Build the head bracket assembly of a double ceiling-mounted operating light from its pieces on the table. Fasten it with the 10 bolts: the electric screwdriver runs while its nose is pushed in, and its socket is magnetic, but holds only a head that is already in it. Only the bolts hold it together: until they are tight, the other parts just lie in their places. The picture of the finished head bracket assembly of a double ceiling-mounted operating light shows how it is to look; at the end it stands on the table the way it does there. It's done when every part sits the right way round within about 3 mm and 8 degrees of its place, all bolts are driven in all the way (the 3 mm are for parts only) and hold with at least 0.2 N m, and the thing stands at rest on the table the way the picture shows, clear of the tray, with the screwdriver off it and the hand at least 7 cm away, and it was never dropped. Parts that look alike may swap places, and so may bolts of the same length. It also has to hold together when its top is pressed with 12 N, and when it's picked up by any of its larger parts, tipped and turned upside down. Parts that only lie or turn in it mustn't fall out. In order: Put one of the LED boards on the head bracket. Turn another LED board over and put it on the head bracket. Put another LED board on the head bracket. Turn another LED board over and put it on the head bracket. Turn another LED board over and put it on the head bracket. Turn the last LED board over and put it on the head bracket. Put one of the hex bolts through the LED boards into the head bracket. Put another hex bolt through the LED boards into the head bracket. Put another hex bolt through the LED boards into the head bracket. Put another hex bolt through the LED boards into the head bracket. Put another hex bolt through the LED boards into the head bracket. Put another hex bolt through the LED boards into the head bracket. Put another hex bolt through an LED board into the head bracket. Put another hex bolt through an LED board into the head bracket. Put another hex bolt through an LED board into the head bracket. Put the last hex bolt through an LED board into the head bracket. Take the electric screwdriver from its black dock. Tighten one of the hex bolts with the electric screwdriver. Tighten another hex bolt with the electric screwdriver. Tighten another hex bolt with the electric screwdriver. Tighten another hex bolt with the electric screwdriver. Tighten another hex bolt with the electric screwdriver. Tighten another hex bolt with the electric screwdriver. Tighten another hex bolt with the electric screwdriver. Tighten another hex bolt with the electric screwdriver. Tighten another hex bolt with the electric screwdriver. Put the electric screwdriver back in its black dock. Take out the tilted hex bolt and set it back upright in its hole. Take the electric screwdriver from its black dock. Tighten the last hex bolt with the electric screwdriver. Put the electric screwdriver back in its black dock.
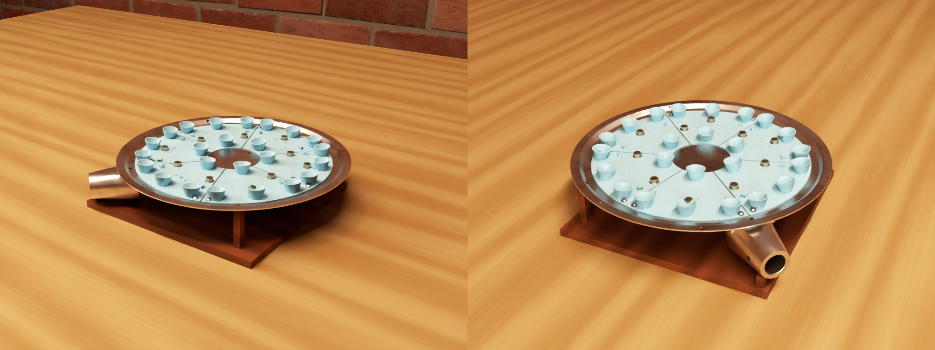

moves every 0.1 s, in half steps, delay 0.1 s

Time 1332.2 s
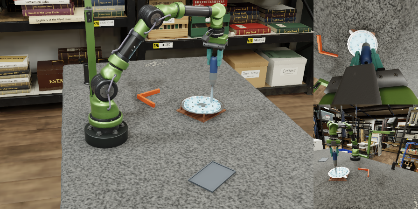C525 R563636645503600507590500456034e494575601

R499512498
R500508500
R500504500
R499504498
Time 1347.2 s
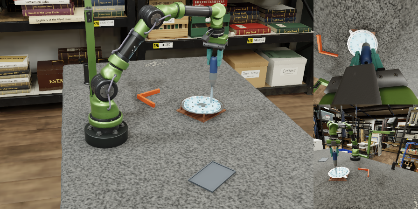C525 R563637645503600506590500456034e495576601

hold
R498510501
hold
R499508498
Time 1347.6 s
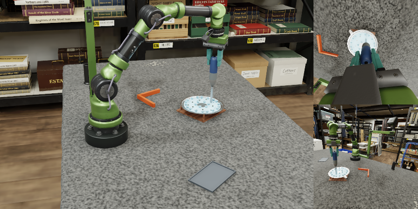C525 R563637645503600506590500456034e494576601

hold
hold
R502508499
hold
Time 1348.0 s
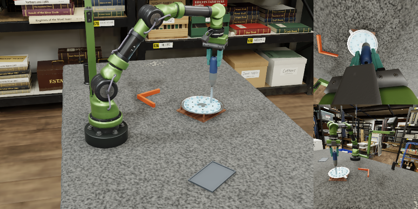C525 R562637645503600507590500456034e494575601

R504508499
hold
R503508501
hold
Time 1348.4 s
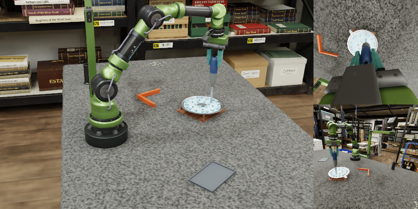C525 R563637645503600507590501456034e495576601

hold
R500508500
hold
R500508500
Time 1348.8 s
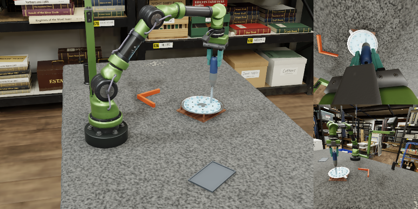C525 R563637645503600507590500456034e495576601

hold
R500510500
hold
hold
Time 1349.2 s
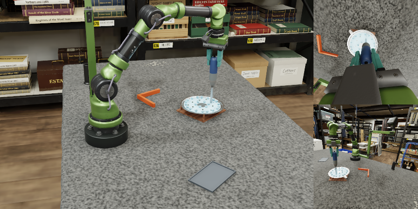C525 R563637645503600507590500456034e495576601

hold
R502510499
hold
hold
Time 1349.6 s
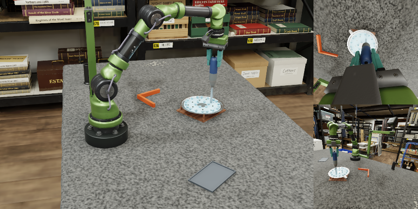C525 R563637645503600507590500457034e495576601

hold
hold
hold
hold
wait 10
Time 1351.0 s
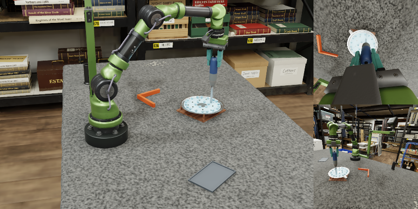C525 R563637645503600507590500456034e495576601

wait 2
R500508500
R500504500
R500502500
R502500499
R502498499
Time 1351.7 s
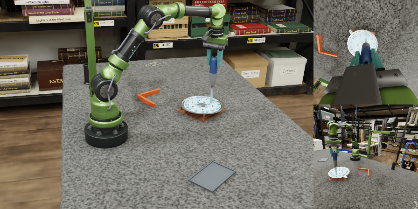C525 R563637645503600507590500456034e495576601

hold
R500502500
hold
hold
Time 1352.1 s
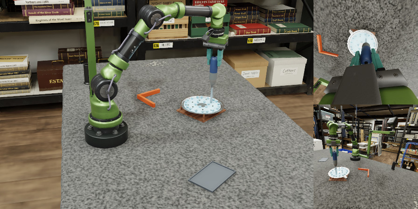C525 R563636645503600507590500456034e495576601

hold
hold
hold
hold
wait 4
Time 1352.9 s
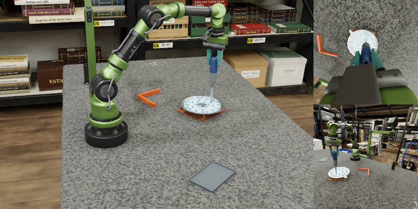C525 R563636645503600507590500456034e495576601

hold
hold
hold
hold
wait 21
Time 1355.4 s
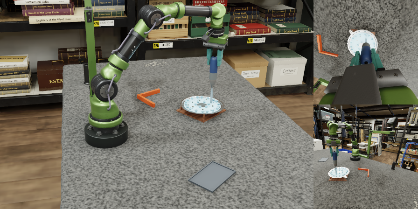C525 R563636645503600507590500456034e495576601

hold
hold
hold
hold
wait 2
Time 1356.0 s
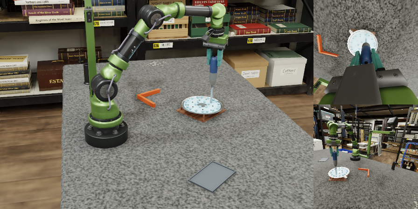C525 R563636645503600507590500456034e495576601

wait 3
R501502491504500500500
R500500483510500498500
R499502475514498499500
R499502470519498499500
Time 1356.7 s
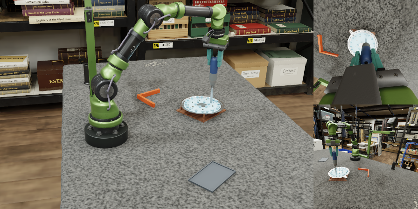C525 R563636643503599511590502456034e493574598

R500504468519500499500
R499504470519500499500
R499506470519500499500
R499508470519500499500
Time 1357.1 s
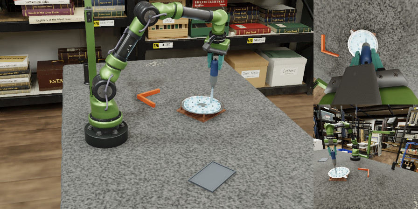C525 R562637637504597526590508458034e490570591

R499510470519500499500
R499510470519500499500
R499512470517500500500
R500512472517500500500
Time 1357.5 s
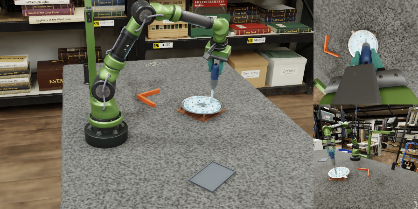C525 R562639630504591540590514460034e487568584

R499510475514502499500
R499508481511502500500
R500502489
R500492494500500500500
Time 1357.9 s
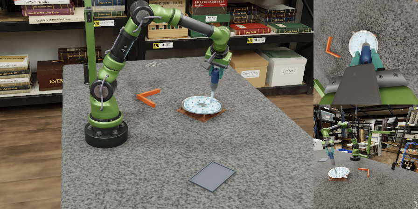C525 R562641625505586551590518461034e487568580

R500482500496500500500
R503474507491498499500
R504472520481498501500
R505472530472500500500
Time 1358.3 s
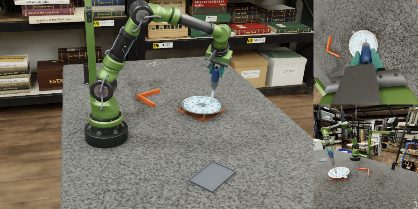C525 R562638625504588548590517461034e486568580

R508476536468500500500
R508480538468500500500
R507484540468500502500
R507490538468502502500
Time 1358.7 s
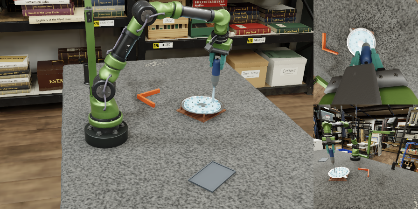C525 R563633632504597526590508458034e489570588

R506496532475502501500
R504502522483502500500
R502502510492500501500
R501500504
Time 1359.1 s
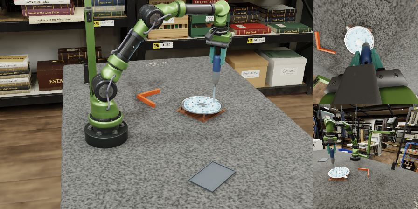C525 R565632639503600506590500456034e495575598

hold
hold
hold
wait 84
R499500496
